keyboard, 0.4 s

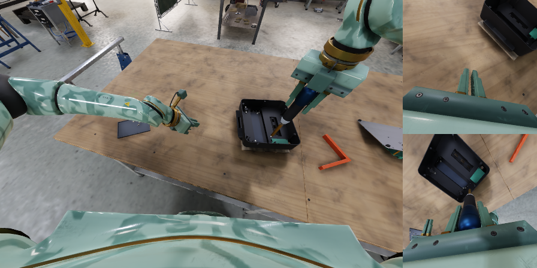R 265 268 262, 0 100 0, 76 0 -65, 35. L -25 451 336, 57 74 36, 57 -4 -82, 7. Base. Head 3 58. Camera 536, 0 85 53, 100 0 0

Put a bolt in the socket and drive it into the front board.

R> d27 f27 s10 x9 L> a91 f4 w12 k8 q2 j11
